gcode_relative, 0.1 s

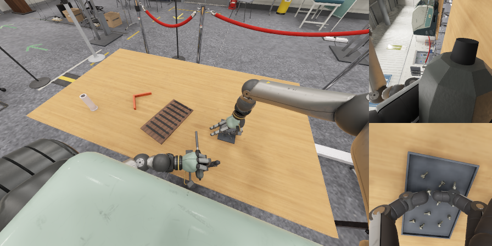R 550 -90 4, -13 2 -99, -29 96 5, 5, tips 0 -12 129, 23 103 129, 0 11 130, -23 103 129. L 320 -46 116, 35 -94 0, 0 0 -100, 0, tips 0 1 139, 23 33 50, 0 17 78, -23 33 50. Base. Head 20 55. Camera 122 26 635, 54 20 -82, 35 -94 0

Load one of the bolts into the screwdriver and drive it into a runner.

T1 G91 G1 X0.0 Y0.1 Z-0.8 A0.0 B0.0 C0.0 S0.0
T1 M100 (thumb) 0.0 3.0 0.0
T1 M100 (middle) 0.0 -4.0 0.0
T2 M100 (middle) 0.0 -2.0 0.0
